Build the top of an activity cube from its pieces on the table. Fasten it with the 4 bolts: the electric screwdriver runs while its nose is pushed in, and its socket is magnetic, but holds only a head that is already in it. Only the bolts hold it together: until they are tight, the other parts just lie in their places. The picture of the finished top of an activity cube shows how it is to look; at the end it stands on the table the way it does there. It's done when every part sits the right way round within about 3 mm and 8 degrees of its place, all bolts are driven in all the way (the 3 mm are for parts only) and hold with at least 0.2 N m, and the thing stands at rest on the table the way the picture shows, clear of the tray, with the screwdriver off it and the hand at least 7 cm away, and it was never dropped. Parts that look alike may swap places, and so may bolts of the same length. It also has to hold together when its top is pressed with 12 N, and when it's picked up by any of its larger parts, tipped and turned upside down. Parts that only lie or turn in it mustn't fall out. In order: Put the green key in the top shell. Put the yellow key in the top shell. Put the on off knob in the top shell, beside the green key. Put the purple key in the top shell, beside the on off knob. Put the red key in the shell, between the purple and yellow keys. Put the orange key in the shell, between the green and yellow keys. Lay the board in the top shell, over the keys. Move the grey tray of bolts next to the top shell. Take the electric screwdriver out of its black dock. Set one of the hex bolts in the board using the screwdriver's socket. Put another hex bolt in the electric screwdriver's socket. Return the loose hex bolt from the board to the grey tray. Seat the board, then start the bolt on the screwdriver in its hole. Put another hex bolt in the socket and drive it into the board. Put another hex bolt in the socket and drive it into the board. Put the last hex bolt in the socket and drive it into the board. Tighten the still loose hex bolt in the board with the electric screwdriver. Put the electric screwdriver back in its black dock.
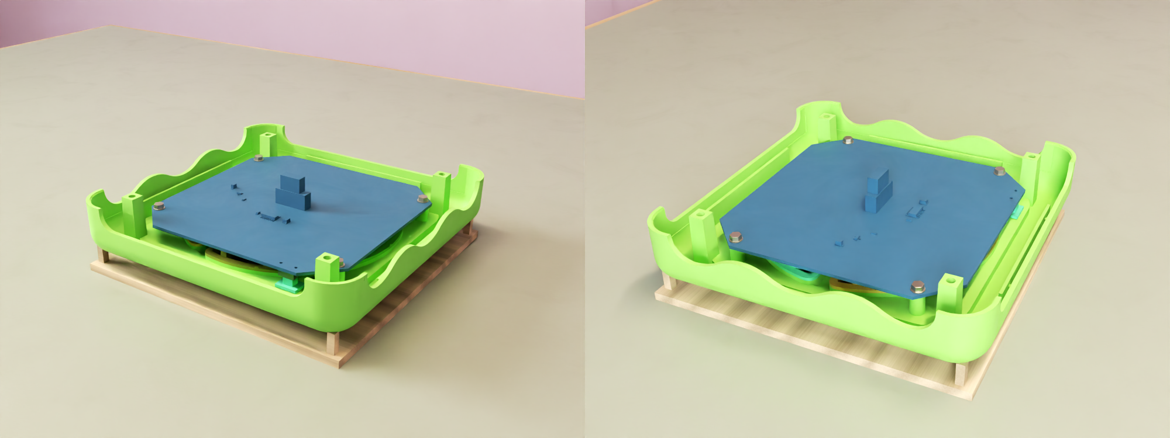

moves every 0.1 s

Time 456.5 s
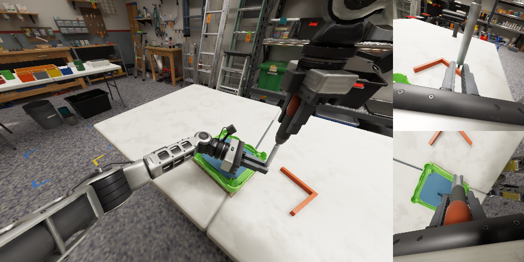C538 R557549311500600500493500400035e617508273 L559588311591514460460500408011e453575287 E494538

hold
R500496500 L497500501
R500488501 L488498505
R501484506 L478497509501501500500
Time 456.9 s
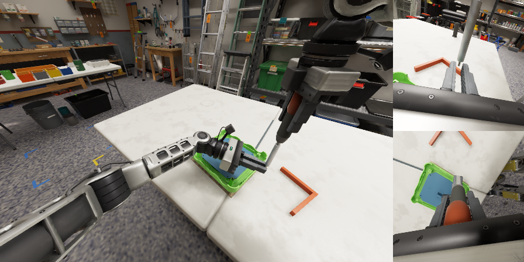C538 R557547312500600500493500400035e616507274 L556588312591514460460500408011e452575287 E494538

R504494520500502499500 L469498512506502500500
R508507533500503499500 L466501513512504501500
R510516540500503500500e492502513 L467504512520507503500
R510518542501503500500 L470506510526509504500
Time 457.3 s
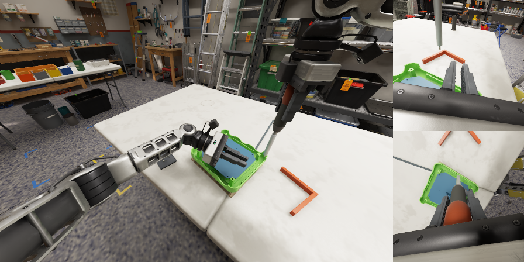C538 R560549324500600499490499401035e613507278 L542588317588523458454516412011e444572289 E494538

R511519542501503500500 L471506510529510504500
R510521540500503500500 L470507511529510504500
R508523532 L469507511528511504500e481484505
R506523522501501500500e493506509 L468507511528512504500
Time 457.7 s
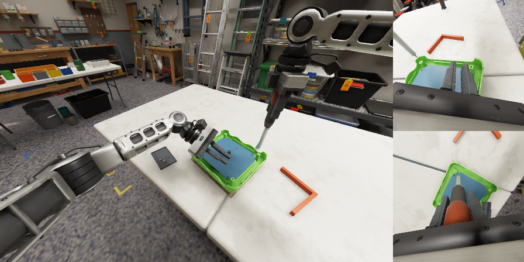C538 R564558341500600499486499401035e609510285 L529591321579546460440547435011e436565291 E494538

R503521511 L468506511527514504500
R500516503 L468506510525516505500
L468506511524517506500
R500501499 L468506511524518506500
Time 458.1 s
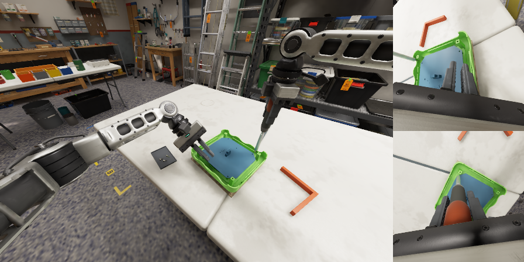C538 R565565344500600500485500401035e608512286 L515594326566566466425561473011e430559292 E494538

L468506511523519506500
L469506511522520507500e491485501
L469506512521521507500
L468506512520522507500
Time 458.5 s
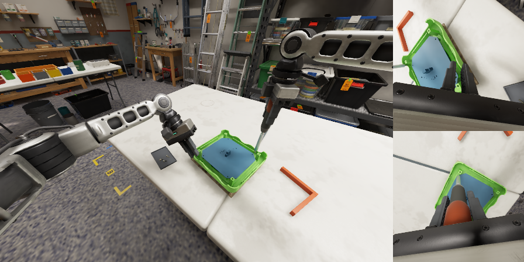C538 R565565344500600500486500401035e608512286 L501597332550583474418555517011e426554292 E494538

L467506512519522508500
L468504512518523509500
R500499500 L468504512516524510500
L467505512514525510500e494487500
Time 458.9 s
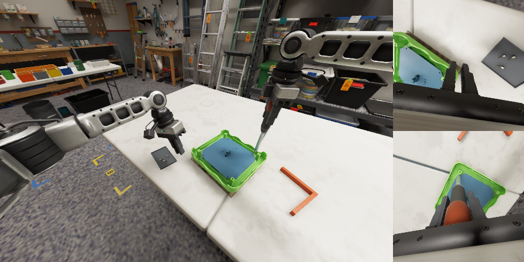C538 R565565344500600500485500401035e608512286 L486599337530594484426534558011e422549292 E494538

L467505512513525511500
L469507512513525511500
L476515510512525511500
L483523507509522511500
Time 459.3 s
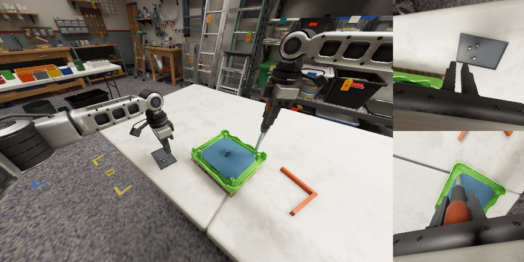C538 R565566344500600500485500401035e609512286 L473603342510599495451509586011e420546291 E494538

L491524503506517509500
L497519501504511506500
L499510500502505503500
L500503500
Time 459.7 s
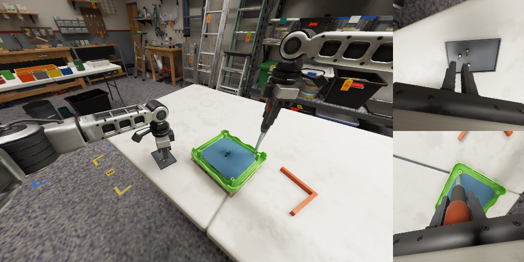C538 R565566344500600500485500401035e608512286 L470611343500600500467500594011e421548292 E494538

hold
hold
hold
hold
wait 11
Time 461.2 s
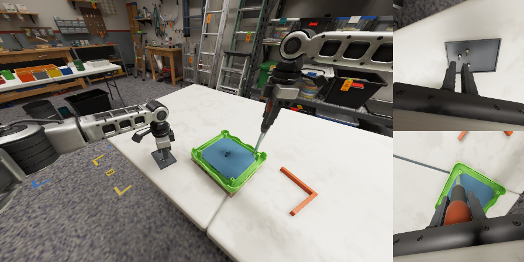C538 R565566344500600500485500401035e608512286 L471611343500600500467500594011e421548292 E494538

hold
hold
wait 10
R499500500 L500501500
R498505501 L500507500
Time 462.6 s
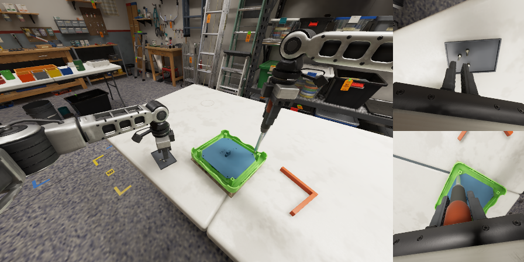C538 R565566344500600500485500401035e608512286 L471612343500600500467500594011e421549292 E494538

R497510501 L500513500
R497510500 L500515499
R498506500 L500514500
R500503500 L500511500
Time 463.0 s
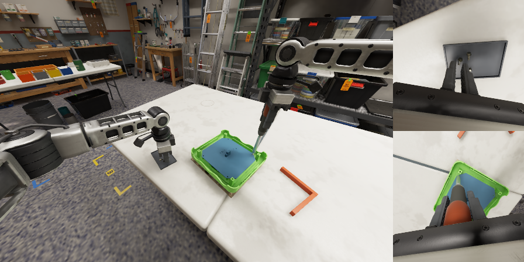C538 R564569344500600500485500401035e608514287 L471618343500600500467500594011e422552291 E494538

R500504500 L499509500
hold
hold
L500502500
L500502500500500500497
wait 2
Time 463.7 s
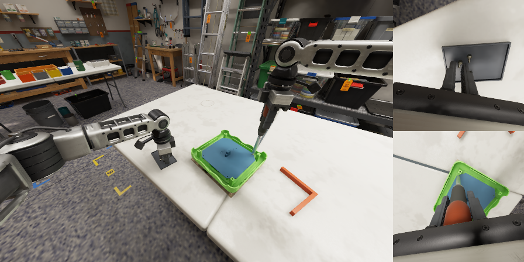C538 R564570344500600500485500401035e608514288 L471619343500600500467500594011e422553291 E494538

hold
hold
L500502501500500500497
hold
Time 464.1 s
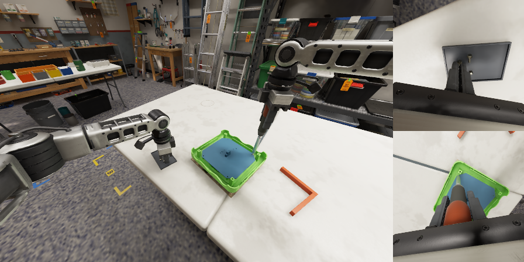C538 R564570344500600500485500401035e608514288 L471619343500600500467500594003e422553291 E494538

hold
hold
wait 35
R500502500
hold
